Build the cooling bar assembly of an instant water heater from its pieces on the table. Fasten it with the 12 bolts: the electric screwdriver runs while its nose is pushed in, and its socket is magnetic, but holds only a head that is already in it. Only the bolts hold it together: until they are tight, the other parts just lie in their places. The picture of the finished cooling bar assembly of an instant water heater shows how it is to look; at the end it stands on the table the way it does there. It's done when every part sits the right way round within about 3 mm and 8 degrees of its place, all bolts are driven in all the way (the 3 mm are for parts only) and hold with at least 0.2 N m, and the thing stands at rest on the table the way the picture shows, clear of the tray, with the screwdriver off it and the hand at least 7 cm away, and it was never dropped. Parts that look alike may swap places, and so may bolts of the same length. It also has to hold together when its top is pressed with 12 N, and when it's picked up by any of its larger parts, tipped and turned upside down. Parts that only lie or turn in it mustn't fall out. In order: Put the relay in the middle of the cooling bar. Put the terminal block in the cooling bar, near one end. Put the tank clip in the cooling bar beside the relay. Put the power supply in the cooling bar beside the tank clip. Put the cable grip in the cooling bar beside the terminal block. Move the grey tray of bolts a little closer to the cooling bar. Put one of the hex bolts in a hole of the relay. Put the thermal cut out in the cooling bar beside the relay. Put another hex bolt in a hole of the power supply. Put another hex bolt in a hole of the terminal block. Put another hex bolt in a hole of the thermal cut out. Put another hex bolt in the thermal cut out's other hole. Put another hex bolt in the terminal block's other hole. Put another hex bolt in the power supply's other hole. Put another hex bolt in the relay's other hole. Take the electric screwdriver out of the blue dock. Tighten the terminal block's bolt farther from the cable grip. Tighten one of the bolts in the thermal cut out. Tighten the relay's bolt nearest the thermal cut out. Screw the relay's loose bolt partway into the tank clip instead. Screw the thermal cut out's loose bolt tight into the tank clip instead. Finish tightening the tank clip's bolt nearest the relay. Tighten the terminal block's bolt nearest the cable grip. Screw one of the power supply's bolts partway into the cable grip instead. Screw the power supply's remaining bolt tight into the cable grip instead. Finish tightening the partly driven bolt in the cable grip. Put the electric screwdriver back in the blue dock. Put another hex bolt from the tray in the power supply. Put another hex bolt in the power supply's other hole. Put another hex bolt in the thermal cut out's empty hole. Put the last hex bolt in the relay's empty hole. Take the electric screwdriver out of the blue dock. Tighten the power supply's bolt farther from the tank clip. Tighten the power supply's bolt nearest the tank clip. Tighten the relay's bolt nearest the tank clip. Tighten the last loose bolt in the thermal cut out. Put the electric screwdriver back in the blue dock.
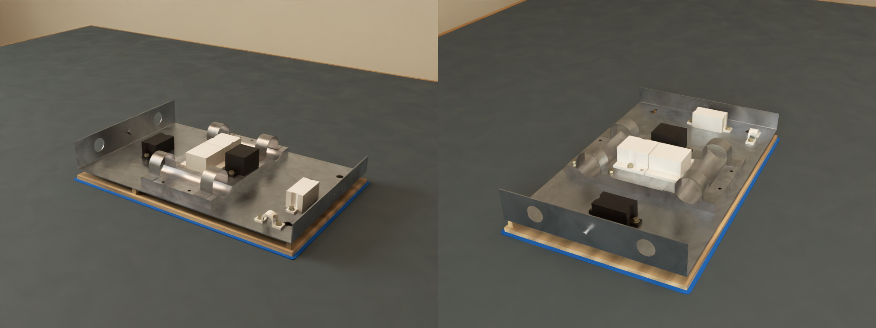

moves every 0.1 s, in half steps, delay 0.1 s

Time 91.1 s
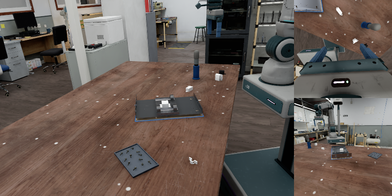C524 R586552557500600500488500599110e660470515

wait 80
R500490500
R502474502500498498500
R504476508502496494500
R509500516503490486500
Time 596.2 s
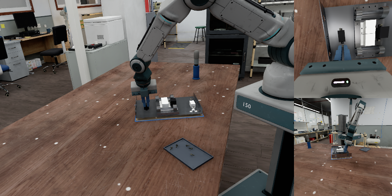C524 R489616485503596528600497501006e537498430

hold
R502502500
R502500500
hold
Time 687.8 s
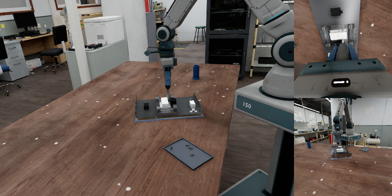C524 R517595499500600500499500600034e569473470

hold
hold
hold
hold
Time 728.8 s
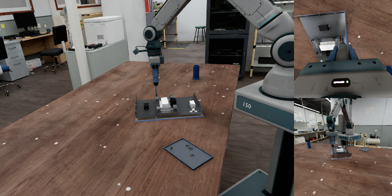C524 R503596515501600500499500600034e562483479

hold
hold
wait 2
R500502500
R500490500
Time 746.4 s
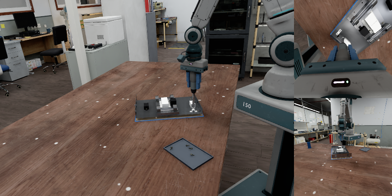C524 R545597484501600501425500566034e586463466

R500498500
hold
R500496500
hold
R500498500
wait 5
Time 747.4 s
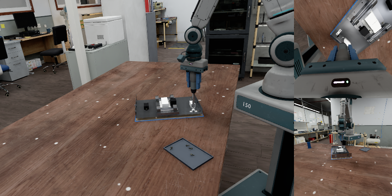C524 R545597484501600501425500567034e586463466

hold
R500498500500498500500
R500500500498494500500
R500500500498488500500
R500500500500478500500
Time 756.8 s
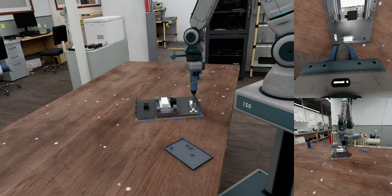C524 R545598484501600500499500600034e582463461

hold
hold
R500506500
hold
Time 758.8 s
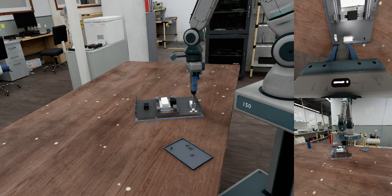C524 R545599484501600500499500600034e581463461

hold
hold
hold
hold
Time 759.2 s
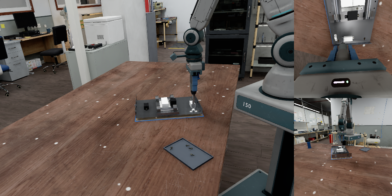C524 R545599484501600500499500600034e581463461

hold
hold
R500500500
R500486500
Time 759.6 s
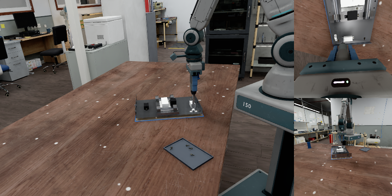C524 R545598484501600500499500600034e581463461

R500472498
R500460496
R492452498
R478452501
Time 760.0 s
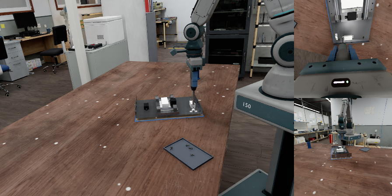C524 R545592484501600500499500600034e586461459

R454462504
R426482504
R406496506
R400498507
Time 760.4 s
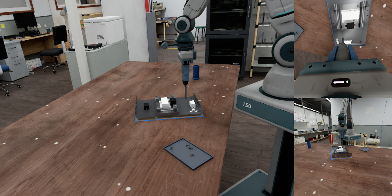C524 R533586484501600500499500600034e586461457

R400496509
R400496509
R400498511
R402500511e445540521
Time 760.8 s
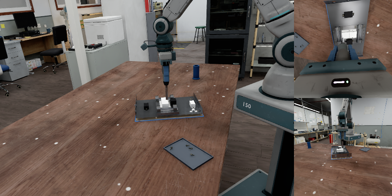C524 R512586486501600500499500600034e573467460

R408502508
R418504508
R436506505
R460514502
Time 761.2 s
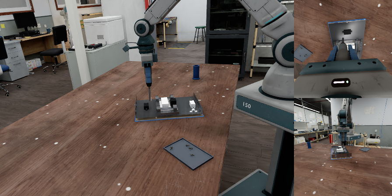C524 R493587488501600500499500600034e561476463

R478520501
R488522501
R496516500
R500506500
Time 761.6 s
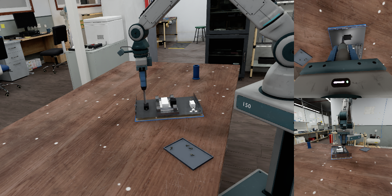C524 R488591488501600500499500600034e556481464

hold
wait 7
R500500500
R504502498502500502500
R506504494504500502500
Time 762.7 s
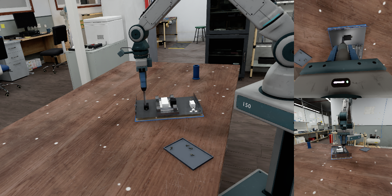C524 R488591488501600500499500600034e555481465

R508504492506500504500
R506504494
R504506496504500502500
R504510498
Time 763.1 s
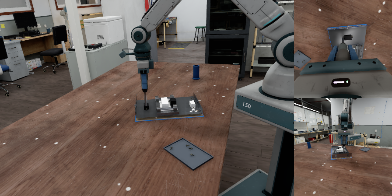C524 R490593487498600503499497600034e556480463

R504510498504500502500
R502510500
R500510500
R500510502
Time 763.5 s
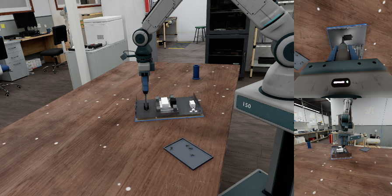C524 R490595487497600506499494600034e556480461

R500506502
R500506500
R498510500
R498510500
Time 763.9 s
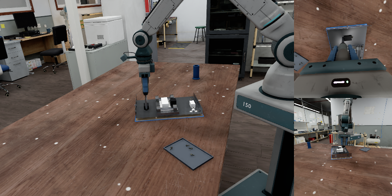C524 R490596487498600506499494600034e555481462

hold
R500508500
hold
R496506500496500500500
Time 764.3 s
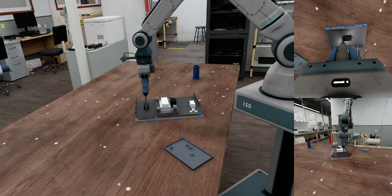C524 R490597487498600506499494600034e554481462

R494502504494500498500
R496502506492500496500
R496500506492500496500
R498502504496488498500
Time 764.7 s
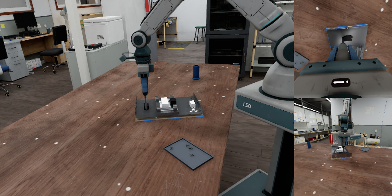C524 R489597488500600502499498600034e554483464

R498502502498474500500
R500502500500464500500
R498502500500462500500
R500502500500462500500
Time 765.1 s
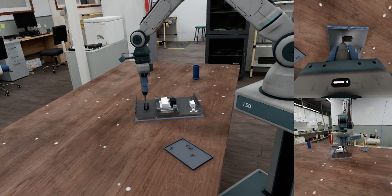C524 R489597488501600500483500599034e554484467

R500502500498462502500
R500500500498462502500
R500500498500462500500
R500500498500462500500
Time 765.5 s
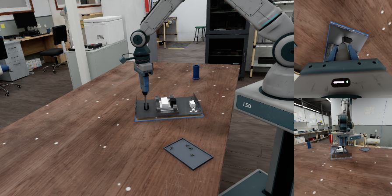C524 R489597489501600500457500590034e555484469

R500500498500462500500
R500500500498462500500
R500500500498464500500
R500500500498474500500
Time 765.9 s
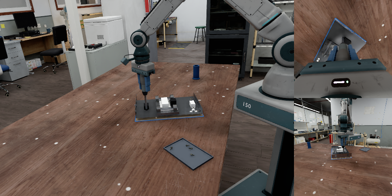C524 R489597488501600501433500575034e556484471

hold
R500500500500498500500
hold
hold
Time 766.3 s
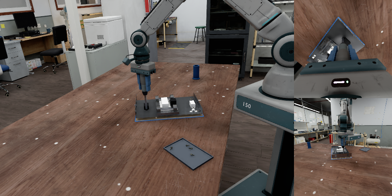C524 R489597489501600501425500566034e556484473

hold
hold
hold
R500498498
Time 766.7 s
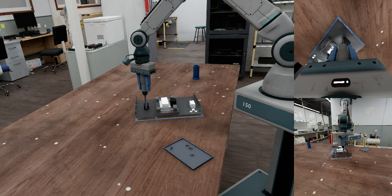C524 R489597489501600501425500566034e556484473

hold
R500496498
hold
R500494500
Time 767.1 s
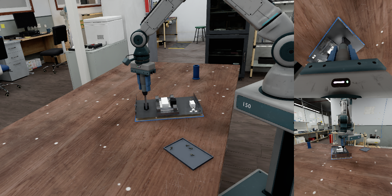C524 R489597488501600501425500566034e556484472

R500498500
hold
hold
hold
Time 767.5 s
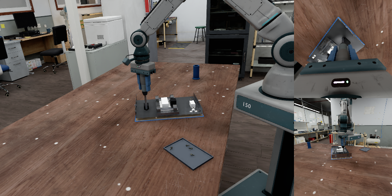C524 R489597488501600501425500566034e556484472

hold
hold
hold
hold
